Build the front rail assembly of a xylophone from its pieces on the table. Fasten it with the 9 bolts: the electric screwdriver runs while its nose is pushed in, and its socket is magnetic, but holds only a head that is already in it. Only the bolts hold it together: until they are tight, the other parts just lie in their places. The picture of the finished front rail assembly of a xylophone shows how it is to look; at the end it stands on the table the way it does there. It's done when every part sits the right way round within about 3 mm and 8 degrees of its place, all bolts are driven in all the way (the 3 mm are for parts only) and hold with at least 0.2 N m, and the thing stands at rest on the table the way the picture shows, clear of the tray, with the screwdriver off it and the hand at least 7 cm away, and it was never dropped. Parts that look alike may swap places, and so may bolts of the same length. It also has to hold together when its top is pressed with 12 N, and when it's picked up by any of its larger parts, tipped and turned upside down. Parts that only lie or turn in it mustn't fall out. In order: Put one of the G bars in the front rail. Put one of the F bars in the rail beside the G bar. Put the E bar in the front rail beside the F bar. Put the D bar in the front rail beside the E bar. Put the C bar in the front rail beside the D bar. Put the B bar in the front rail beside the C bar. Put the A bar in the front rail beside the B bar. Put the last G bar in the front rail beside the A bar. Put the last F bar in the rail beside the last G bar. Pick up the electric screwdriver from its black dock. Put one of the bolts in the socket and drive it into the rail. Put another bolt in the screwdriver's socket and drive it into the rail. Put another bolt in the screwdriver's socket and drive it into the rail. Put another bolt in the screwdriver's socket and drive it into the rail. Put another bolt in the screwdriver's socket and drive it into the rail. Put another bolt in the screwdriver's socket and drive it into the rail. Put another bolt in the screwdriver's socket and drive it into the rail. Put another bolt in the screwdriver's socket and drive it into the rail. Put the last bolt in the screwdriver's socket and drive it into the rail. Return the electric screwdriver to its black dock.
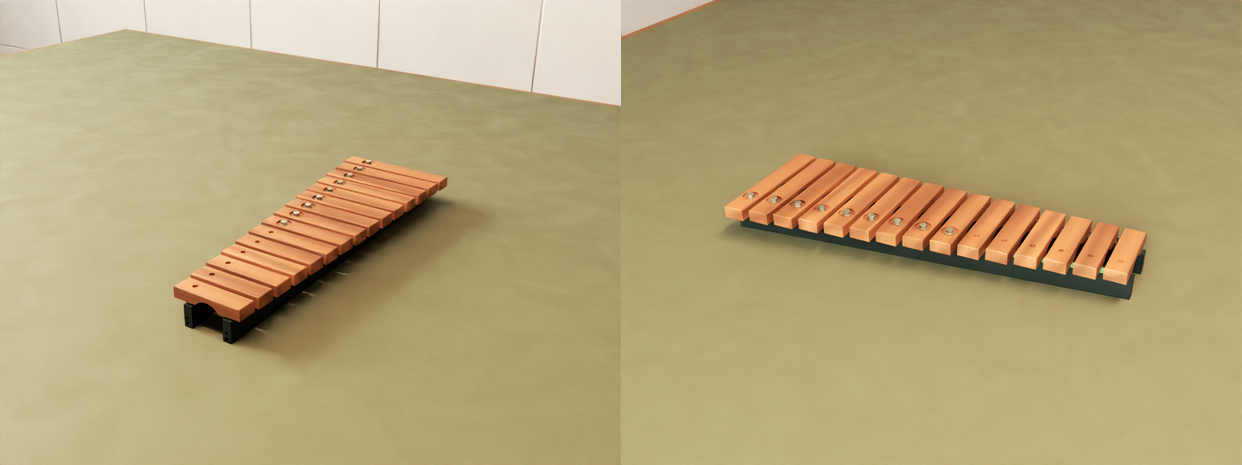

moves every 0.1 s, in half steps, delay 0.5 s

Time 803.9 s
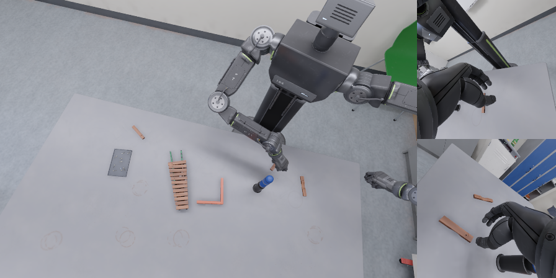C567 R603762326500600501577501436033t512516604i520562605m505562605r492533555l482533550e524706381 L690725296501600499541499409021t512478605i520444605m505444605r492466556l482467550e715640331

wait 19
R499504502
R499516502
R497534503
R497550505
R496562507
R498562507
R497556505
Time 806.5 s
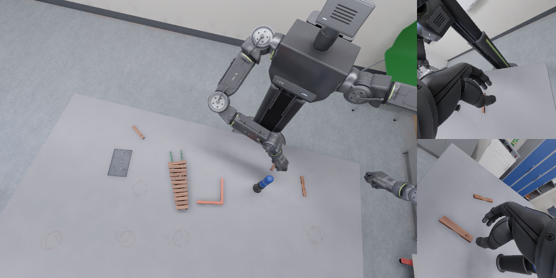C567 R603762326500600501577501436033t512516604i520562605m505562605r492533555l482533550e524706381 L690725296501600499541499409021t512478605i520444605m505444605r492466556l482467550e715640331

R499544502
R499532502
R499518502
hold
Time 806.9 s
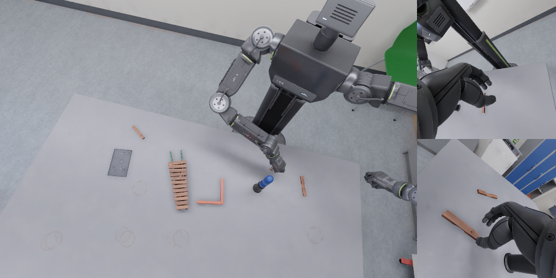C567 R603772326500600501577501436033t512516604i520562605m505562605r492533555l482533550e525709383 L690725296501600499541499409021t512478605i520444605m505444605r492466556l482467550e715640331

hold
hold
hold
hold
